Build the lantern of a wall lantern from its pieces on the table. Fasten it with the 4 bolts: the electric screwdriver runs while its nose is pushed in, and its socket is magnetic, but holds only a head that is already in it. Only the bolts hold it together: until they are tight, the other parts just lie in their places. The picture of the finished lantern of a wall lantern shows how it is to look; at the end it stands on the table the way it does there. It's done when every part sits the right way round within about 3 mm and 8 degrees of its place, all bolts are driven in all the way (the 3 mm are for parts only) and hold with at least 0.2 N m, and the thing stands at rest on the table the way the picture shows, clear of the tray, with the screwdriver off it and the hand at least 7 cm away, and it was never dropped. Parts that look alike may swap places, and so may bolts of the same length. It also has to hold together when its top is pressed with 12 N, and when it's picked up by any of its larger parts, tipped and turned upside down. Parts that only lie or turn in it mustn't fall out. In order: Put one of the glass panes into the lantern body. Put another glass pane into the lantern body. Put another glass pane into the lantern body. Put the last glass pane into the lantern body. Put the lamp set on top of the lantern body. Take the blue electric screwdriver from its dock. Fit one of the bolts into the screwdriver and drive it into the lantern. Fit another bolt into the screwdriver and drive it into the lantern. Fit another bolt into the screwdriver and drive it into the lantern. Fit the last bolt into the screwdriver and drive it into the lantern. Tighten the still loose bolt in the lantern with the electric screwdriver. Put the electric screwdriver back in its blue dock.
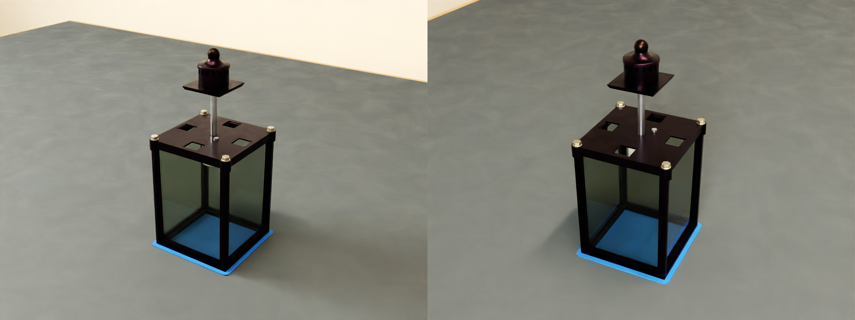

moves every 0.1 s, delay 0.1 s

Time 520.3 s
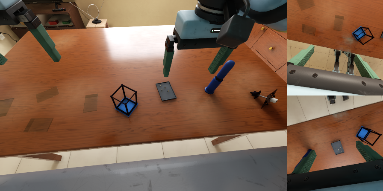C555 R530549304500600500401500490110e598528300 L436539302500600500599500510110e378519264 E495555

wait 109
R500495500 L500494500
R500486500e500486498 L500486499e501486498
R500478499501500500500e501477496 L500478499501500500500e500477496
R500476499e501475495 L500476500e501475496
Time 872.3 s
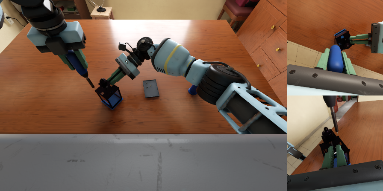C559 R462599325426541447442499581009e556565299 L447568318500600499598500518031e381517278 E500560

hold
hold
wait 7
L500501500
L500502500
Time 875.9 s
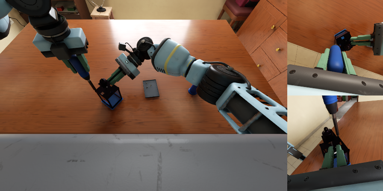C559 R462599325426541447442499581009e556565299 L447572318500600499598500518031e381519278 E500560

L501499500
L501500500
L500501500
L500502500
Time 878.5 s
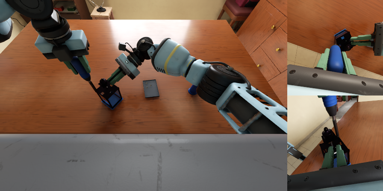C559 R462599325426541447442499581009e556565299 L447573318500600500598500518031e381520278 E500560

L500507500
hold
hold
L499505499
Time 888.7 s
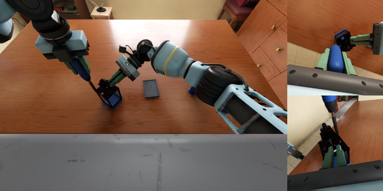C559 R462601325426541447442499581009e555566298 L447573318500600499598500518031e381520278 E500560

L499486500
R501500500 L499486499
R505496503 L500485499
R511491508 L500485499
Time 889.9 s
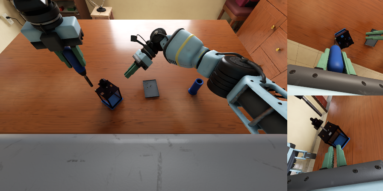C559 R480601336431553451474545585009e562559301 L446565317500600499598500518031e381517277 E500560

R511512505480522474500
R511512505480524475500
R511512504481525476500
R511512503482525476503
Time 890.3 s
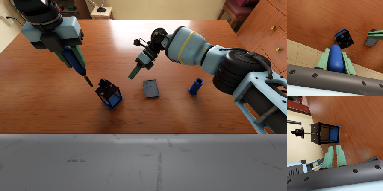C559 R484607338438565456524569568009e565555302 L446565317500600499598500518031e381517277 E500560

R511512504483527476503
R511512504484528477496e505486503
R511512504485529478500
R511511504485529479500
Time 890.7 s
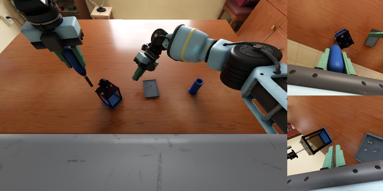C559 R489612339446575463569565531006e567550303 L446565317500600499598500518031e381517277 E500560

R511511505486530479500
R510512505487531479500
R511511504488532480500
R512511504489533481500
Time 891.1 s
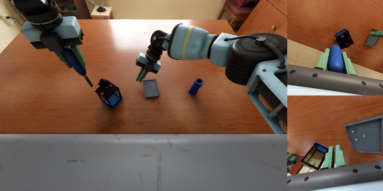C559 R494617342455584469589541482006e567546304 L446564317500600499598500518031e381517277 E500560

R512511505490534482500
R511511505491534483500
R511510504493531485500
R510509503494528487500
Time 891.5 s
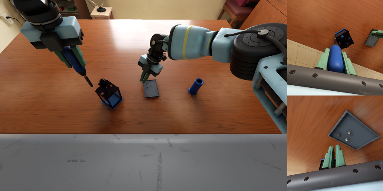C559 R498621343464590476579516440006e566541304 L446564317500600499598500518031e381517277 E500560

R507507502496522490500
R505505502498515494500
R502502501499507497500
R501501500
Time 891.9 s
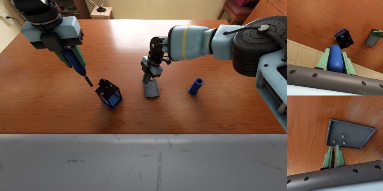C559 R502624345470594482555501416006e565538305 L446564317500600499598500518031e381517277 E500560

hold
R500500500500500500500
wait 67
R499502499500501500500
R498504499500502500500
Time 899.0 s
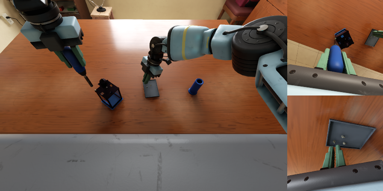C559 R502624345471594482554500416006e565538305 L446564317500600499598500518031e381517277 E500560

R499505499500502500500
R500504499
R500504499
R500503500
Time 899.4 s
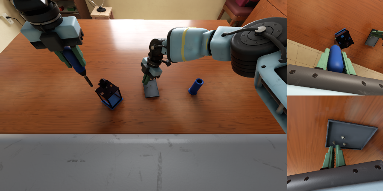C559 R501626344471594482552500415006e565539304 L446564317500600499598500518031e381517277 E500560

R500503500
R500502500
R500502500
hold
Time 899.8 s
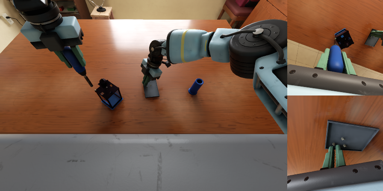C559 R501628344470594482552500415006e565540304 L446564317500600499598500518031e381517277 E500560

R500502500
hold
R500500500
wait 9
R501500500
R501500501500500500494
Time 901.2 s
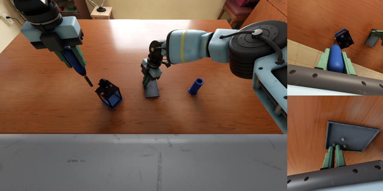C559 R501628344470594482552500415006e564540304 L446564317500600499598500518031e381517277 E500560

R501500501
hold
hold
hold
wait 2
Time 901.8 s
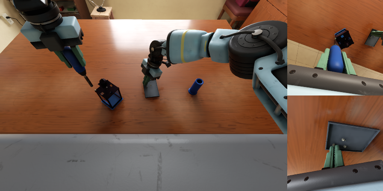C559 R502628345470594482552500415002e565540304 L446564317500600499598500518031e381517277 E500560

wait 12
R500498500
R501491500
R501484498501496501500
R501481495505486504500
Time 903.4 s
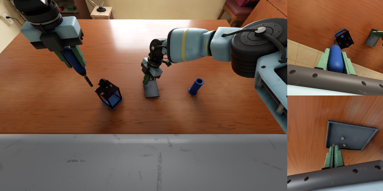C559 R502625345470594483553501415002e565539304 L446564317500600499598500518031e381517277 E500560

R502485491510476506500 L500499497
R503491489513469508500 L502498490
R503496487514466509500 L505496481500500499500
R502498487515465509500 L510495472500501498500
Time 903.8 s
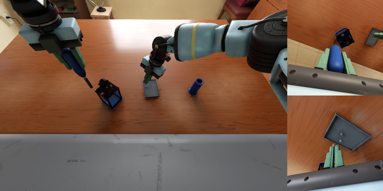C559 R503620341468593485580518442002e572534304 L447564314500600499598500518031e380517277 E500560

R502498487516465509500 L516495470500501497500
R503498487516465508500 L522497475500501497500
R504498487517466508500 L527498484500502496500
R504499487517466508500 L530500493500502496500e514495512
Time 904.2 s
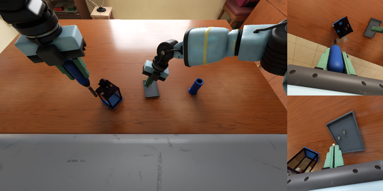C559 R504619335462592489593537496002e582535303 L455563303504600500599496517031e380516276 E500560

R504499487517466507500 L531500501500502495500
R503499487518466506500e515500495 L530500511500502493500
R502498488519466506500 L529501518501503492500
R503498488520466506500 L527506522501504492500
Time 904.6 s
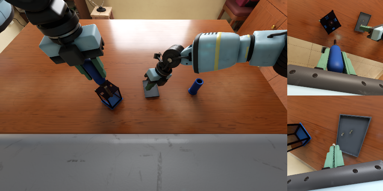C559 R505619329457590493576540552002e590536301 L468563305513599500598487513031e386516282 E500560

R503499487520466505500 L525511522501504491500
R503499488520467505500 L525517521501504489500
R503499488519468505500 L525523518501504488500
R503499488519470504500 L525526516501504488500
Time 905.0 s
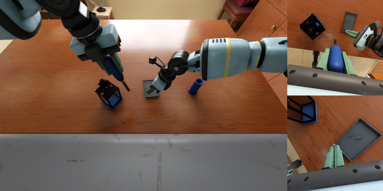C559 R507618324452588497536523590002e597538298 L479569315527596500596473507031e392521287 E500560

R502498490517474503500e510499496 L524525514501504489500
R502499493512481502500 L518520510501503492500e505515504
R502500496508488501500 L511513506501502494500
R500499498504494500500 L505504503
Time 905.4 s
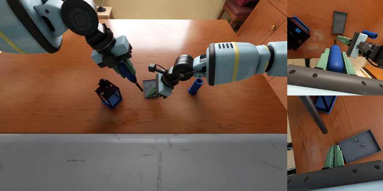C559 R508618321449586500502502600002e601539296 L488580320540592499592460502031e395532291 E500560

hold
R500499500
hold
hold
hold
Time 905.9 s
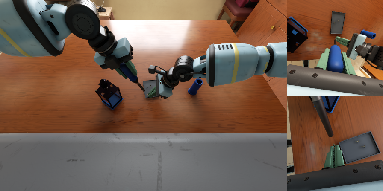C559 R508619320449586500499500600002e601539296 L489581321542591499591458501031e395533291 E500560

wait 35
L500500500
L502503499
L505507499
L506510498
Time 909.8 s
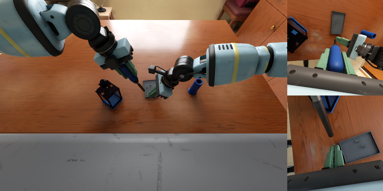C559 R508619320449586500499500600002e601539296 L489581321542591499591458501031e395533291 E500560

L506511499
L505509499
L503506499
R500499500 L502503499
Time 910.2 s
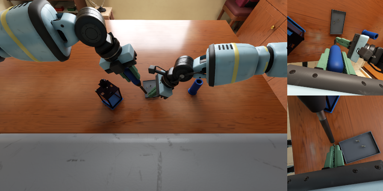C559 R508619320449586500499500600002e601539296 L491586320542591499591458501031e397535292 E500560

L502502500
hold
L501501500
L501501500
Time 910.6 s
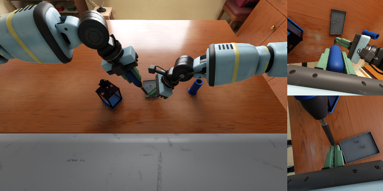C559 R508618320449586500499500600002e601539296 L492587320542591499591458501031e397536293 E500560

hold
L500501500
L500501500
hold
